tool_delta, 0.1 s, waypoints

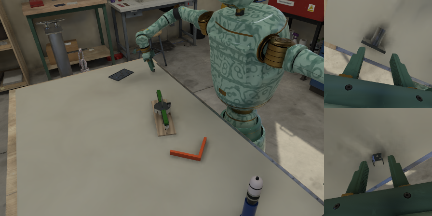R -103 747 1559, 26 97 -3, 11 0 99, 37. L 454 645 402, 0 100 0, -63 0 77, 46. Base. Camera 779, -3 57 82, 100 5 0

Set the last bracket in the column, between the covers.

R500498517500501500500 L500499499 B500500500
